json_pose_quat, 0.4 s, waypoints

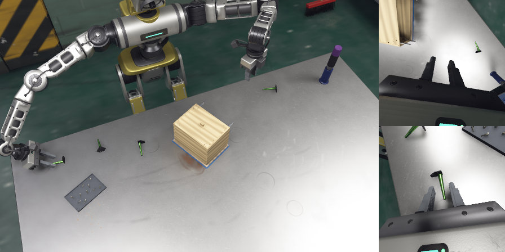R 318 -567 786, 11 63 -77, 98 -18 -1, 34. L 400 311 1053, 0 1 -100, -43 90 0, 30. Base. Camera 1249 -285 2148, -53 20 -82, 37 93 -1
{"right": {"position": [0.318, -0.567, 0.786], "rotation": [0.221, -0.723, -0.601, -0.260], "gripper": 0.034}, "left": {"position": [0.400, 0.311, 1.053], "rotation": [0.002, -0.223, 0.975, 0.002], "gripper": 0.030}, "base": [0.000, 0.000, 0.000]}

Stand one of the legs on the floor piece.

{"right": {"position": [0.320, -0.560, 0.776], "rotation": [0.220, -0.724, -0.600, -0.260]}}
